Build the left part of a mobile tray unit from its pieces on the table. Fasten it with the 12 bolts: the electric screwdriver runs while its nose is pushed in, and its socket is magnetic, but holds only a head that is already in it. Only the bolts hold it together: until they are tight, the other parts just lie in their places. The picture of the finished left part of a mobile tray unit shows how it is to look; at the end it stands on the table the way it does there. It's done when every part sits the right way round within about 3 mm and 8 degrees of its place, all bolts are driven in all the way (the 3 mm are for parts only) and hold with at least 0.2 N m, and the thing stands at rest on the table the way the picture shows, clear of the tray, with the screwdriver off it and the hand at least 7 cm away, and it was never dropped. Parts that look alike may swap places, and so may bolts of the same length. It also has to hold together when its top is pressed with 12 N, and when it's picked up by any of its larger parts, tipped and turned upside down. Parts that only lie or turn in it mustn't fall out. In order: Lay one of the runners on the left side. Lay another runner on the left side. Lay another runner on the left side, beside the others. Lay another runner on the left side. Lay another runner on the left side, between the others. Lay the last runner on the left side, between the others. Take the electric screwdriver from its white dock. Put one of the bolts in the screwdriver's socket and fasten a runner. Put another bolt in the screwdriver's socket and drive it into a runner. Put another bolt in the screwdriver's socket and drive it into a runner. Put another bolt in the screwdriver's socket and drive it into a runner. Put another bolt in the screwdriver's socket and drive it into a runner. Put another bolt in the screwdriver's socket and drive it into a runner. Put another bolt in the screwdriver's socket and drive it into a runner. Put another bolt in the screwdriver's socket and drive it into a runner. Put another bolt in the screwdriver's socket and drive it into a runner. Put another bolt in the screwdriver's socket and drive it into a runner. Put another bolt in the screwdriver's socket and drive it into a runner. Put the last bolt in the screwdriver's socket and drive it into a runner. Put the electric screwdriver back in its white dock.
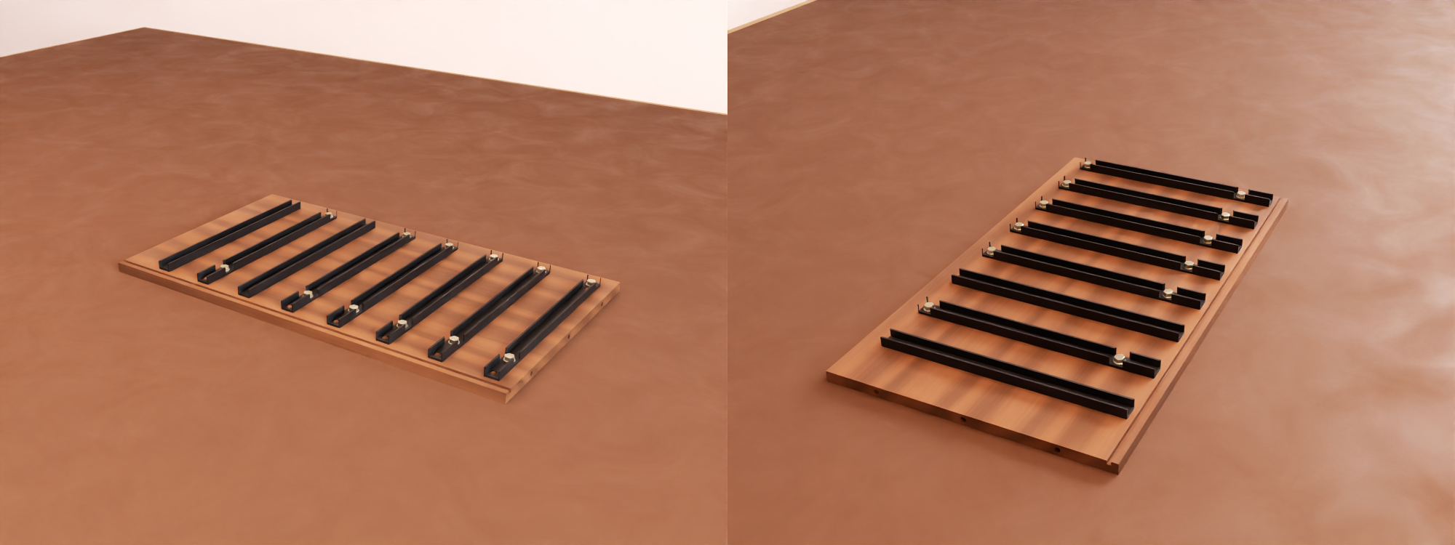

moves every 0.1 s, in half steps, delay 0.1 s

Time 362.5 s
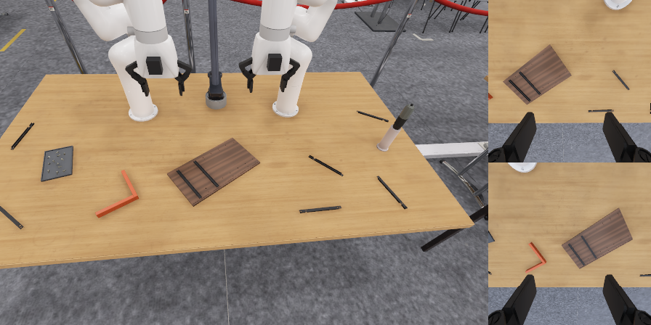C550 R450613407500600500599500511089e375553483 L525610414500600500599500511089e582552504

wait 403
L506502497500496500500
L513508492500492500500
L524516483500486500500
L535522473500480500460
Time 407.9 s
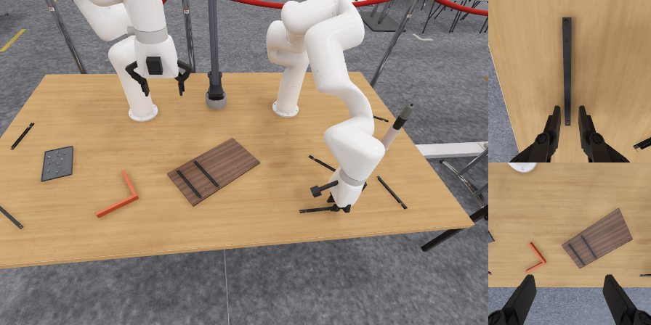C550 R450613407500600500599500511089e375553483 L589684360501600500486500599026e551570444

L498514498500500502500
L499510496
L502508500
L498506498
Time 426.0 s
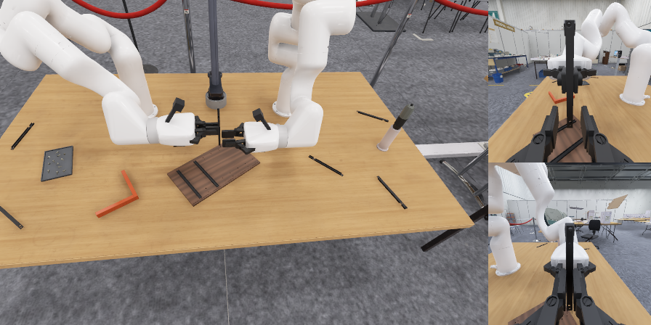C550 R487631391599500510510501401009e359571440 L497642392401500490490500599032e556556462

R487508506506500513500 L568492510513500492500
R485514510511500521500 L574490515519500488500
R483516512513500527500 L577486516522498483494
R484518514514502530500 L579486516528498480500
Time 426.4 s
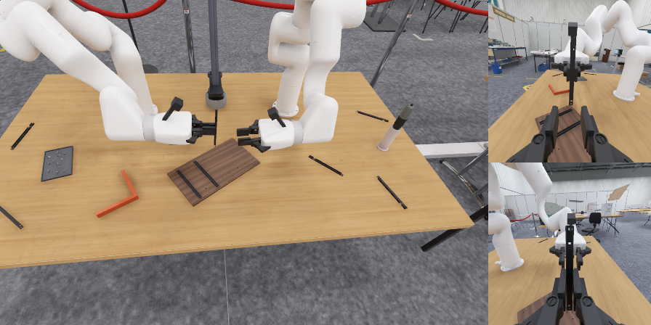C550 R484633393599511511510508401009e363565447 L512640395401509489488490599032e561553470

R484520516514504532500 L579486516532498480500
R484524518514504534500 L579486518531496478500
R480530517515506536500 L579488520529494476500
R482528514514508534500 L577490516529492478500
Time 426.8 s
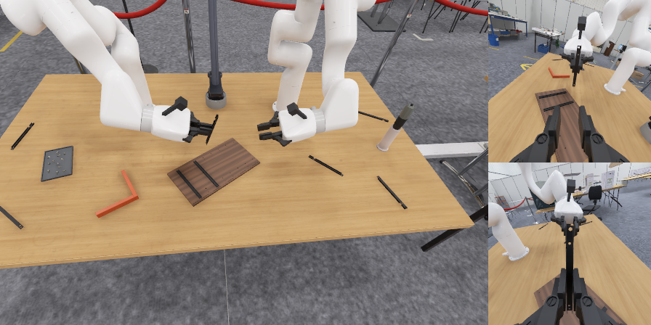C550 R480638396594533510503520402009e371556458 L528638399404526490482471594026e567550482

R486526514514508534500 L580490514529490478500
R485528512514510534500 L580492514529490478500
R483528510512510535500 L582494514529490478500
R483528510512510533500 L584498511529488478500
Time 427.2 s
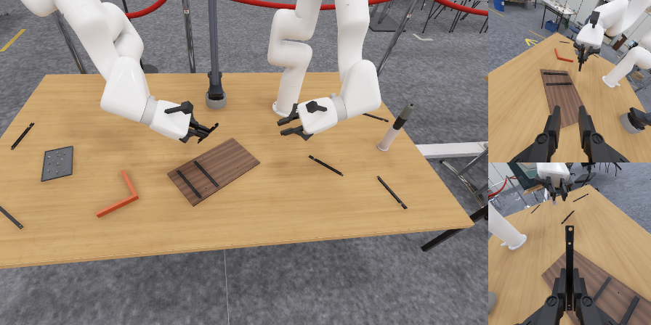C550 R476644399583555509490530405009e377552466 L545636402410542490469455584026e569549491

R485528506512512533500 L584500508527488476500
R484530502510514535500 L583504506527486476500
R486530500510514535500 L583510504527484476500
R490532497508516533500 L581516504525484477500
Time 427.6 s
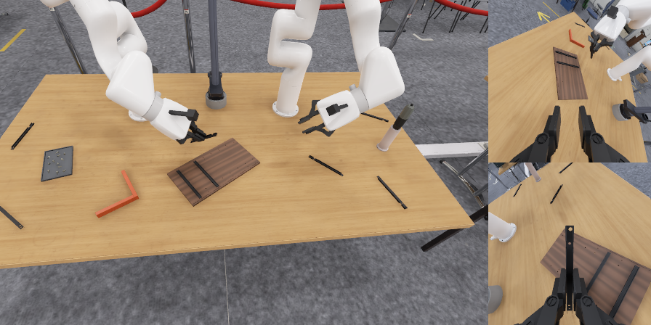C550 R473650400568573507474533409009e384550469 L563637404419558491453446569026e570549492

R491532493508516533500 L578518498524484479500
R491532489507516535500 L582522494525480477500
R492530485506516533500 L580526492523480477500
R494528485504518532500 L577526490521480477500
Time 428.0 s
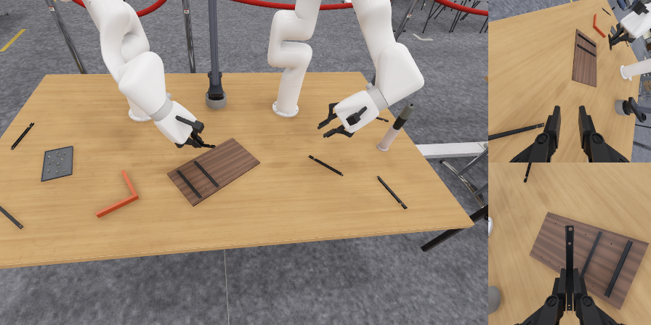C550 R471657399548587505456530415009e394549469 L580641404431572492435444552026e570549488

R494526483504518534500 L577530490521478477500
R496526482502520534500 L579530488521478475500
R498526482502520534500 L577532488519476477500
R497528480500520534500 L575536484517476476500
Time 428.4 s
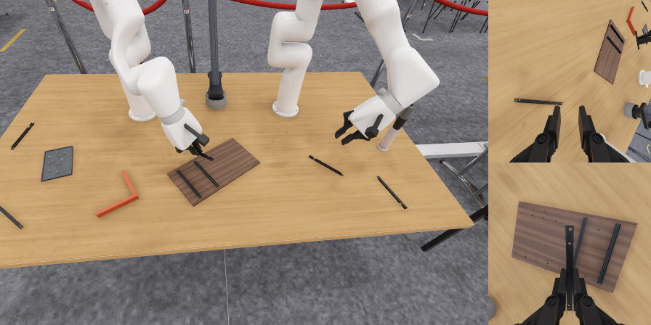C550 R470662395527596503438519424009e405549467 L597647401445584495420449532026e571550480

R501528474500518530500 L572538483515476476500
R500534472499516526500 L572538479515474476500
R500540470499512522500 L574538480515472476500e496516450
R500542470498508516500 L570538481513474476500
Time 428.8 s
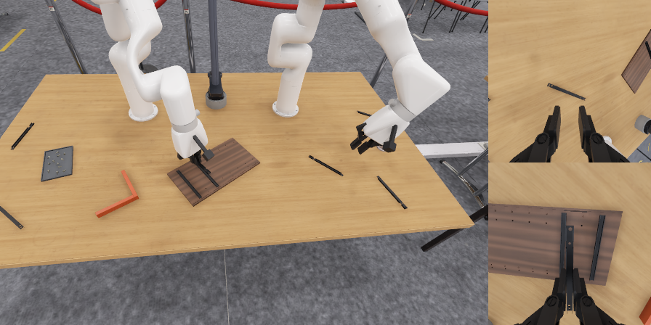C550 R469669390506600501427505432009e419553463 L613655398461592496408461510026e571553470

R501546476497506510500 L572542481511474474500
R502544486 L572544481511472474500
R503538494 L568546479509472475500
R502530498 L568546477507472475500
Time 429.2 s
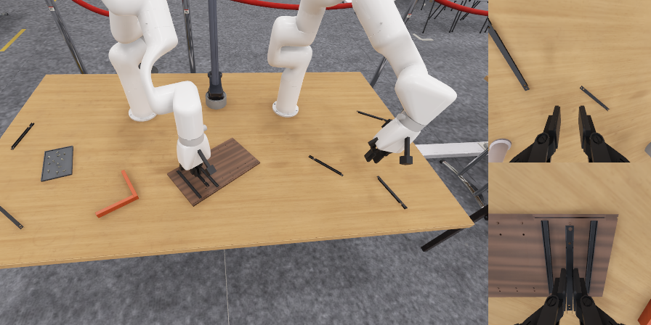C550 R470679385499600500424499435009e428557459 L628664394478598498403478488026e571558459

R500522500 L564548480505474477500
R500516502e516508500 L558548481503476477500
R502508500 L546548482504478481500
L534544486502484486500
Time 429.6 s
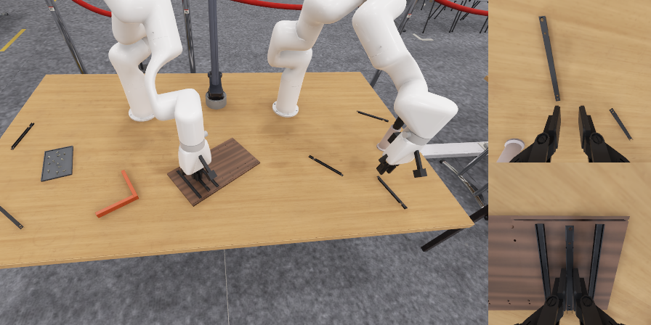C550 R470683385500600499424499435009e431558459 L641674390494600500405494470026e571565448

R500500498 L523544491501490490500
L510538497
L502528498
L498518498500500498500
